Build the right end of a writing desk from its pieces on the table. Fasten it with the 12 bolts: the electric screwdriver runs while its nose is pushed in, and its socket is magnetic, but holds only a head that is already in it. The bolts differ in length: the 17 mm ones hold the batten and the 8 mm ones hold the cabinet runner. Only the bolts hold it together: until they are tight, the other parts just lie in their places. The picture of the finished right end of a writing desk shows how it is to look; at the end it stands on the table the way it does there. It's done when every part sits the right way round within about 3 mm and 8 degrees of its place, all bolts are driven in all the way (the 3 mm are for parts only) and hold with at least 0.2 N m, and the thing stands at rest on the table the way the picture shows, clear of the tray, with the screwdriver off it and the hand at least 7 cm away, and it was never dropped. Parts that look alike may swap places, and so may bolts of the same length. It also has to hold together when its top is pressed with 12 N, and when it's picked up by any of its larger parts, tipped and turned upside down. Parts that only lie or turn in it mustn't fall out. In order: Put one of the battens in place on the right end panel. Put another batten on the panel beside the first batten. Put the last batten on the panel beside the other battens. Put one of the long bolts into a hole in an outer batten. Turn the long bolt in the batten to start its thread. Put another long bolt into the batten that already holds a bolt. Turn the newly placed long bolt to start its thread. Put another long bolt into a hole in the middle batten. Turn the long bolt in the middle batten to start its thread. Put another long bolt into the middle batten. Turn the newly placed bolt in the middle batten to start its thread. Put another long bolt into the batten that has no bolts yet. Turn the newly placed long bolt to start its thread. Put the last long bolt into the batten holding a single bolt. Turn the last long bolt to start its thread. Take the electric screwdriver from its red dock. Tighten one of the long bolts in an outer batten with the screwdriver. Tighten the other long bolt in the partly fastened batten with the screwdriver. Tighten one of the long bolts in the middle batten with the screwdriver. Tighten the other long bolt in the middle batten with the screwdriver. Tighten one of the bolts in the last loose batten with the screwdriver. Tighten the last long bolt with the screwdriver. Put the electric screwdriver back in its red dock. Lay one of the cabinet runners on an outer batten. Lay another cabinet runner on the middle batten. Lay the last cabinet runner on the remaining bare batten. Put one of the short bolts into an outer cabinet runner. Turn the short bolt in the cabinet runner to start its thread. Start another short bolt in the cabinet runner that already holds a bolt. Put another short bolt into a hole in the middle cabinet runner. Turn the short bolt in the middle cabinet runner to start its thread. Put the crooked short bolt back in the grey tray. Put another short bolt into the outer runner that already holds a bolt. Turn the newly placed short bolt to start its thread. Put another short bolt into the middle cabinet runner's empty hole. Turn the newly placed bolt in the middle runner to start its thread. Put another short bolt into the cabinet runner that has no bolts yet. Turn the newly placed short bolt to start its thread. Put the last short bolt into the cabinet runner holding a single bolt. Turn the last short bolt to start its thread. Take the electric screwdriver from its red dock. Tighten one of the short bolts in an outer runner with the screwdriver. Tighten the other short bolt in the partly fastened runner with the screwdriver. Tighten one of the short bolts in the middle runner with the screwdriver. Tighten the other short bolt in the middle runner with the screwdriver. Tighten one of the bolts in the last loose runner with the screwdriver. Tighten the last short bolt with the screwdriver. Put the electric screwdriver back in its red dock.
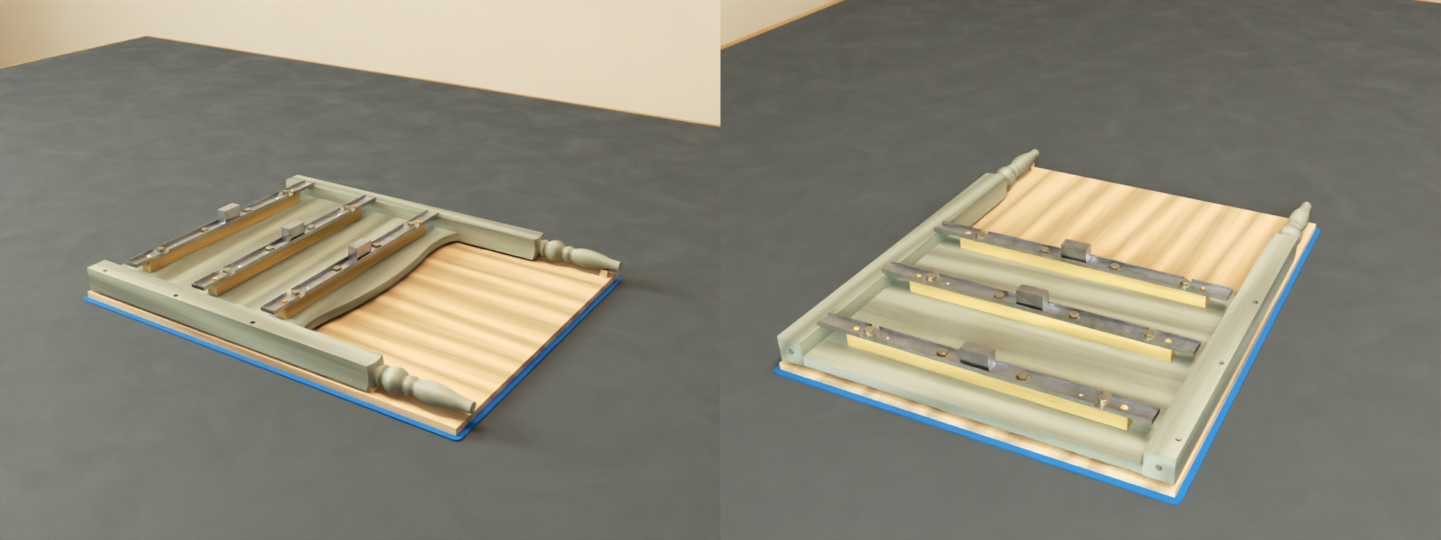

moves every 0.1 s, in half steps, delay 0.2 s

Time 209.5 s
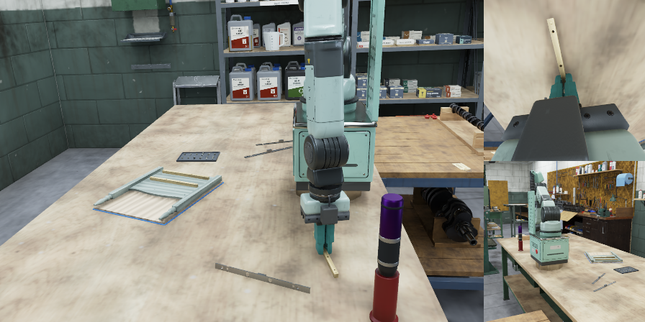C519 R540625463500600500400500491008e541487481

R441446507500480500500
R418450511500478500500
R409462518500480500500
R405474524500480500500
R403482529500480500500
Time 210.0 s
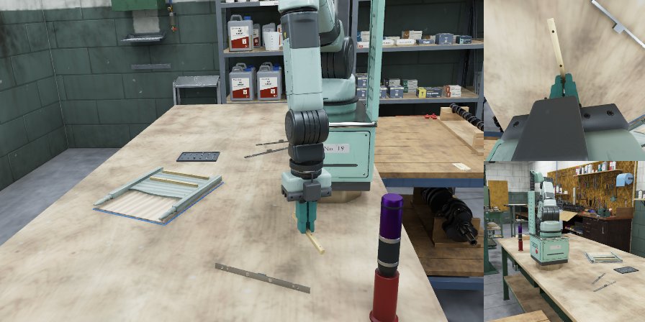C519 R523612465500600500404500473008e525477495

R401484535500482500500
R404486540500482500500
R406488544500482500500
R409490546500482500500
R409492551500484500500
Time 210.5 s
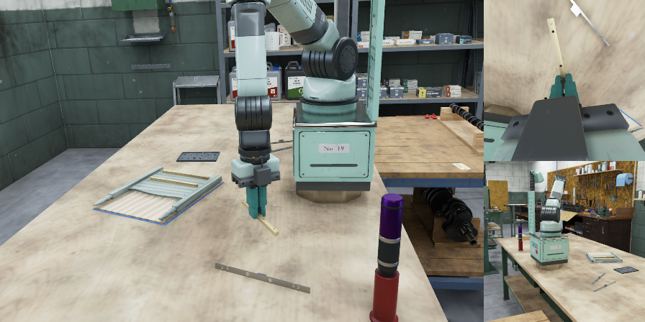C519 R497607475500600500410500457008e505476511

R412496556500484500500
R412498561500484500500
R415498563500484500500
R421498567501484502500
R425502574501484502500
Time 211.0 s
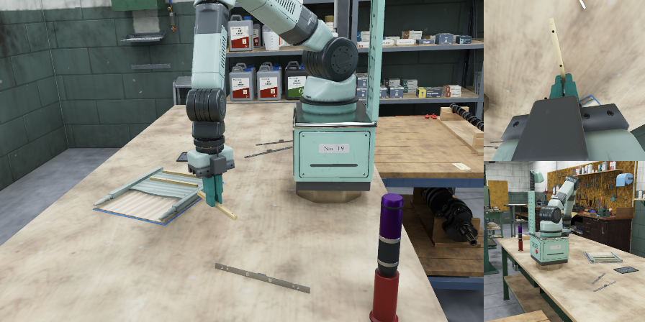C519 R475606488500600500417500445008e492479530

R430504576500484500500
R434506579500484500500
R434508583500484500500
R438508583500484500500
R444510585500484500500
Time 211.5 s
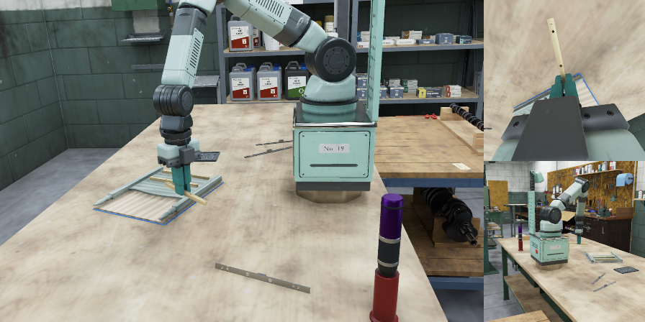C519 R456607508500600500426500432008e484483549

R445512589501484502500
R452516588500484500500
R458518587500482500500
R464520582500484500500
R471520577501486502500
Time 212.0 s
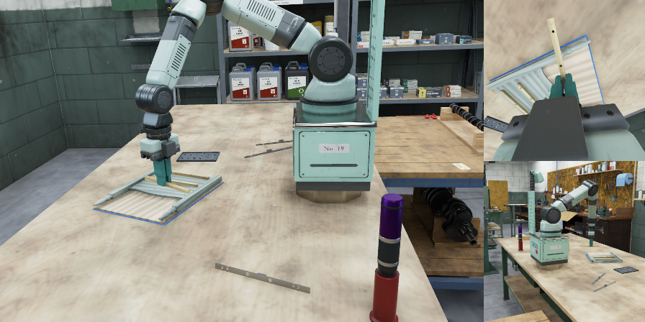C519 R441610531501600500438500422008e480490568

R477522571501486502500
R482522555500488500500
R487524546500490500500
R492520533500490500500
R494520525500492500500
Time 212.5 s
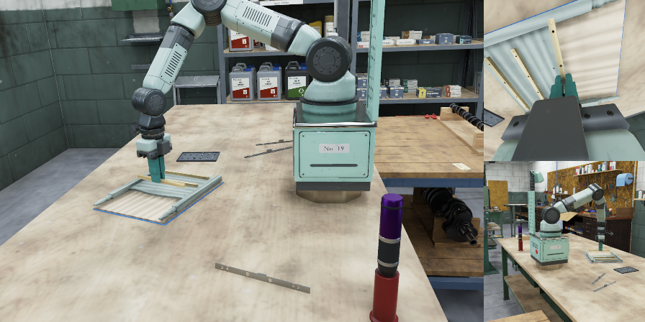C519 R434617550500600500449500414008e479497580

R497516512
R500514509500496500500
R500510504
R499508503
R500504500501498502500
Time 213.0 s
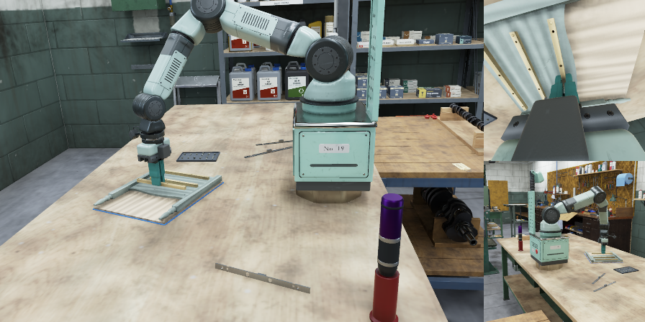C519 R433621554500600500454500411008e478500583

hold
R500500500500500500500
hold
hold
hold
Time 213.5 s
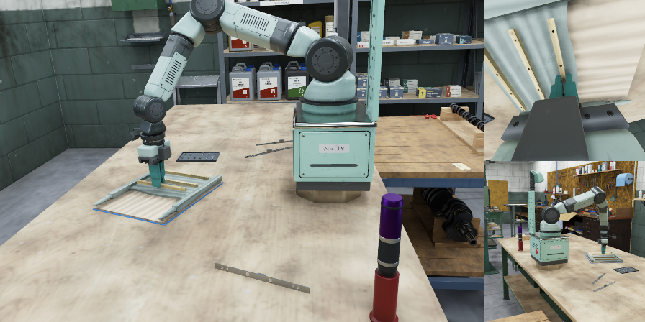C519 R433622555500600500454500411008e478501583

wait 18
R500502500
R500506500
R500508500
R500508500
R500508500
R500506500
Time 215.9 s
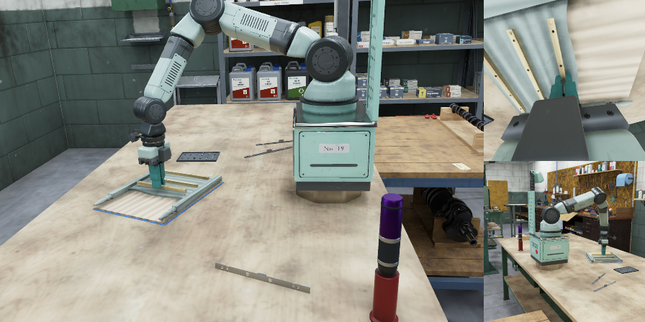C519 R433623555500600500454500411008e477502582

hold
R500502500
R500504500
R499504498
R497502499
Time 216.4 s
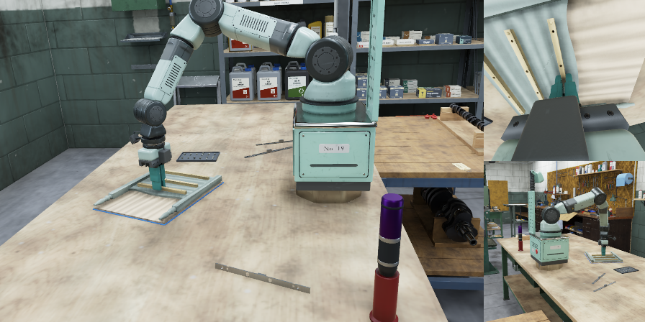C519 R433624555500600500454500411008e477503582

R498502501
R498502501
R500504500
R500500500
hold
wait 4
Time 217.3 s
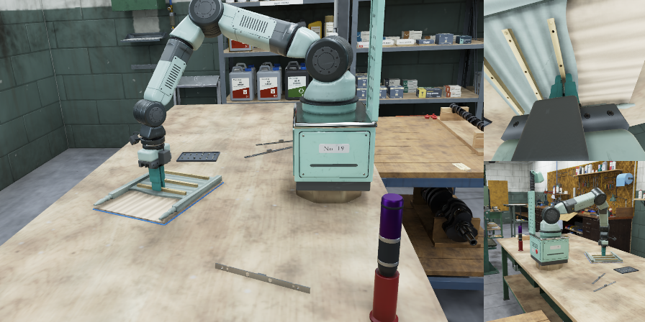C519 R433625554500600500454500411008e477503582

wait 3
R499500498
R498502496
hold
R500504496
R501502497
R504502498
R503500501
R504502505
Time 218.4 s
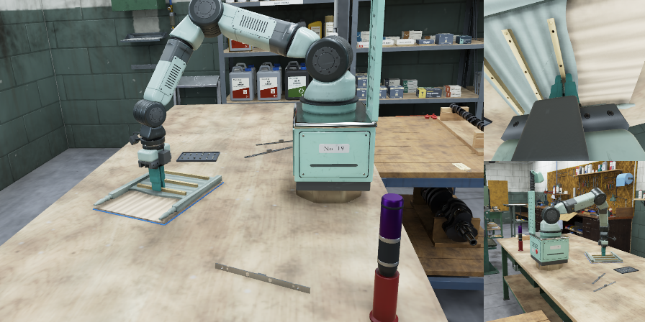C519 R433625554500600500454500411008e477503582

R503502505
R498502505
R497502504
R496502502
R496502500
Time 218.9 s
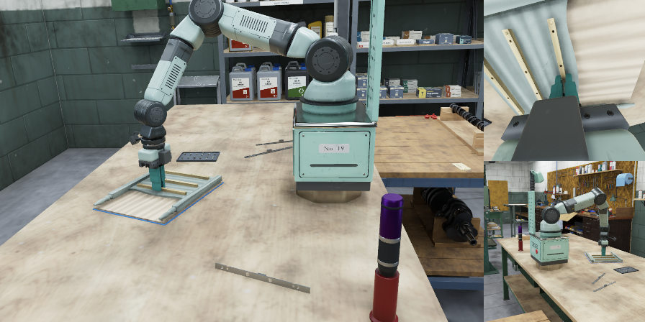C519 R433625555500600500454500411008e477503582

R495502498
R497502499
R500502500
hold
hold
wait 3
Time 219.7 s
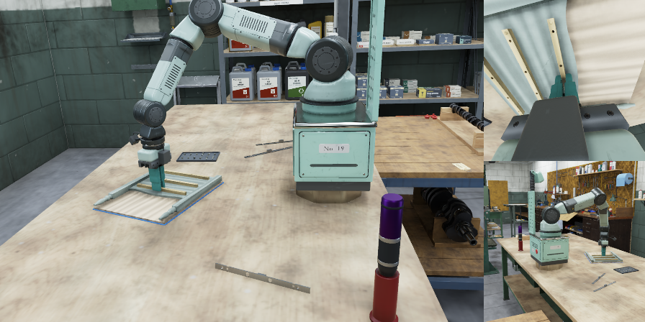C519 R433625554500600500454500411008e477503582

hold
Re499496489
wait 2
R500500500500500500504
hold
R500498500500500500511
hold
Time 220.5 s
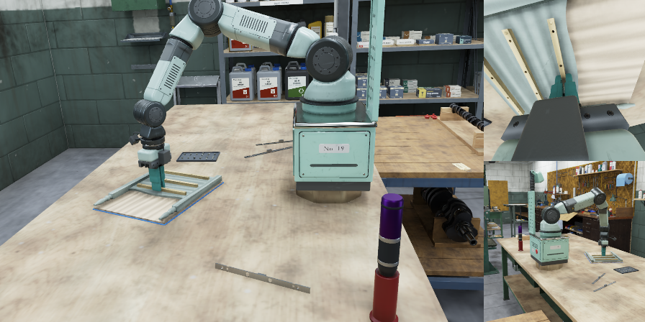C519 R433625554500600500454500411012e477502581

hold
hold
R500500500500500500503
hold
hold
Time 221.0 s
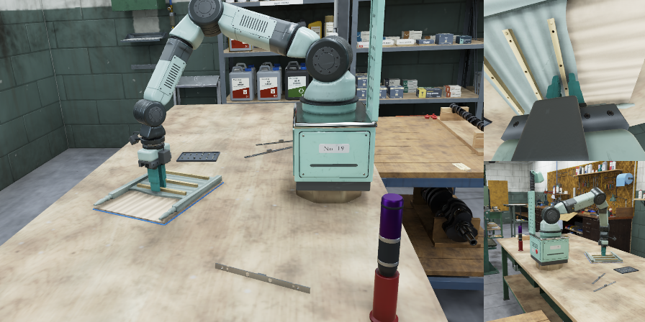C519 R433624554500600500454500411022e477502581

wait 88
R500496500
R500486500
R500472504499504498500
R503460514498512496500
R508454530496522493500
R515454553493530490500
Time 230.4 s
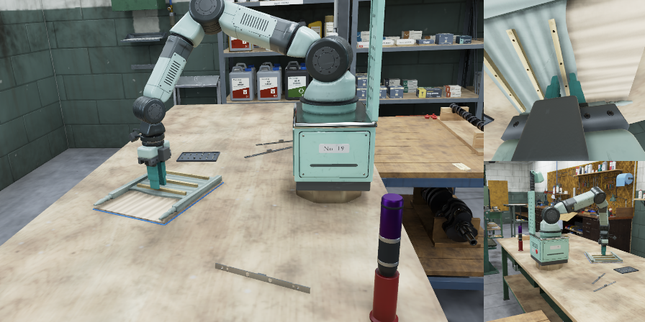C519 R433619556501600500451500413022e479499583

R522458574491536491497
R528468589491538491507
R529478592490536489505
R528484593490534489500
R526488594491534491506
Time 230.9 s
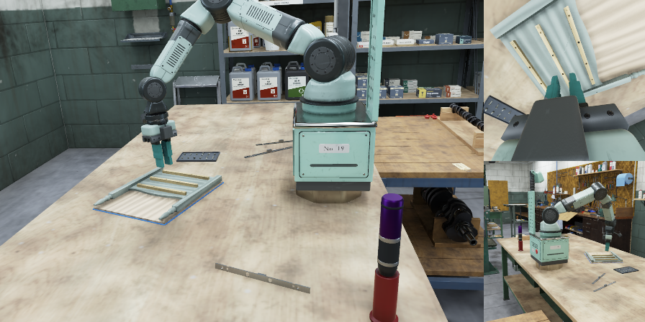C519 R438609573508599492428500431019e489493599

R525492597490536494500
R526496594488534495500
R529500597488534495500
R528502595489534496500
R530504594489534496500
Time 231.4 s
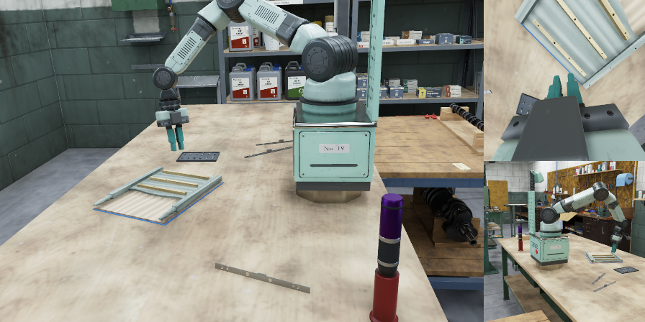C519 R445607599510597479409500458015e501496616

R529506591489534496503
R528510589489534496500
R527512583490532498500
R523514575489530501495
R520514564489526501500
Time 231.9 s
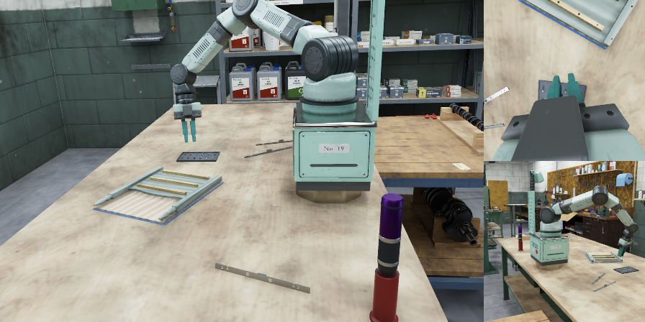C519 R452609624505594467401501488018e512503629

R517516554491524500500
R512518543494522501500
R509518533496518500500
R507518523496514500500
R503514514496510502500
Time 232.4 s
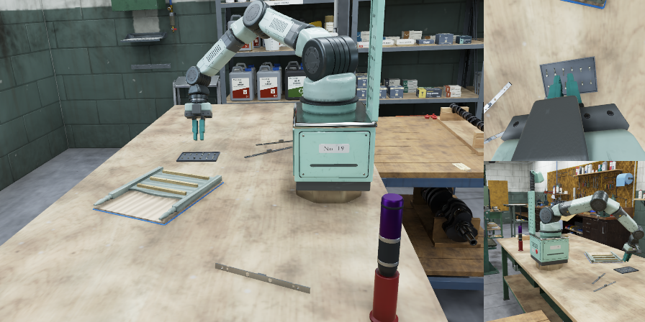C519 R456613639495591459401500511013e518511636

R502514508498508501500
R498512505498506501500
R499508503498504501500
hold
hold
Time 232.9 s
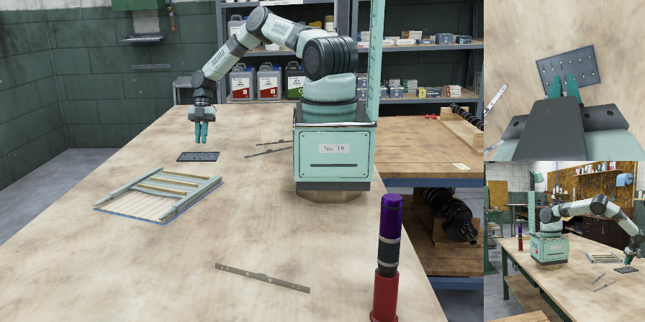C519 R457617642491590457402500519013e520515638

R500500500
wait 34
R501504502497502499500
R502510504496502500500
R502514504492500502500
R500512504487500504500
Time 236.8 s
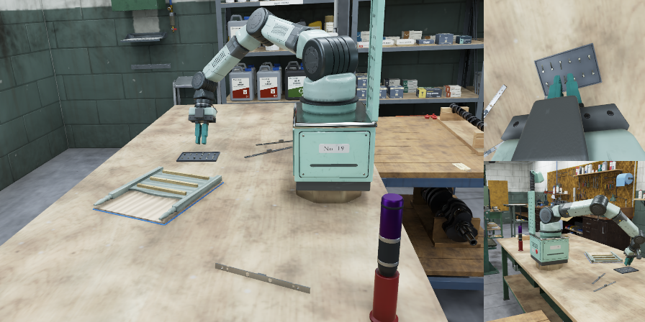C519 R457618642491589455402501521013e520516638

R501512502480500505500
R502510499476500505500
R501508497476500505500
R499508498478502506500
R499506498482502504500
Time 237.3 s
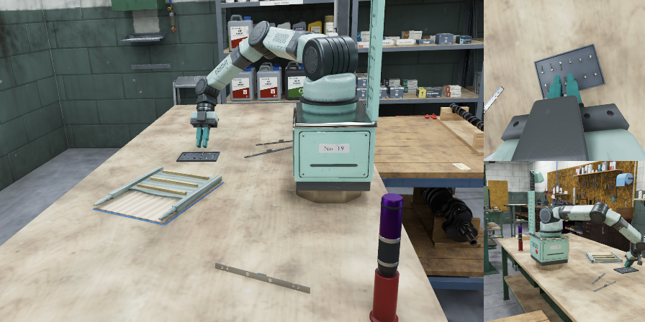C519 R457621642488579440402500520013e521529641

R502506499486500503500
R500504500488500503500
R500506500490500503500
R500506500494500501500
R500510500
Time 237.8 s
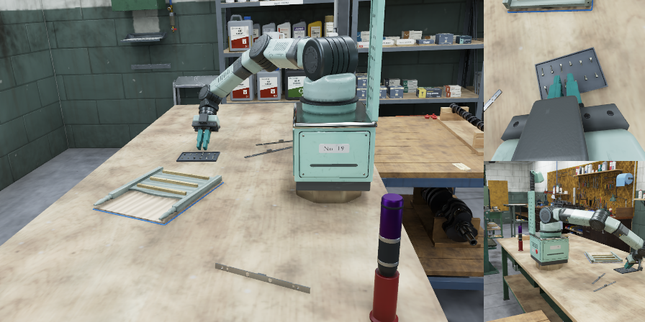C519 R457622642485570430402500521013e521539641

R500510500
R502510499
R500506500
hold
R500500500
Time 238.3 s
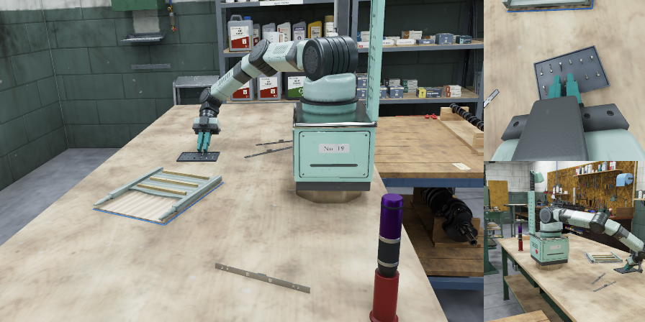C519 R457624642485569429402501521013e521541640

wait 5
R500502500
R500504500
R500504500
R500504500
R500504500
